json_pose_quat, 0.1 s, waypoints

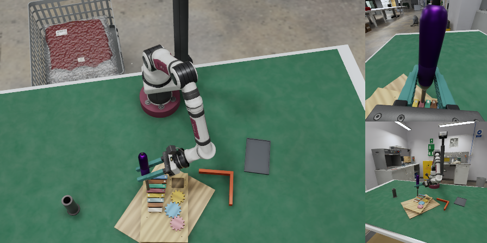R 389 -113 155, 6 -94 -34, -99 -1 -15, 30. Camera 978 -49 1504, -50 7 -87, 16 99 -1
{"arm": {"position": [0.389, -0.113, 0.155], "rotation": [0.359, 0.552, -0.604, 0.449], "gripper": 0.030}}

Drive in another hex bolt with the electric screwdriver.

{"arm": {"position": [0.389, -0.114, 0.153], "rotation": [0.362, 0.552, -0.605, 0.446], "gripper": 0.000}}
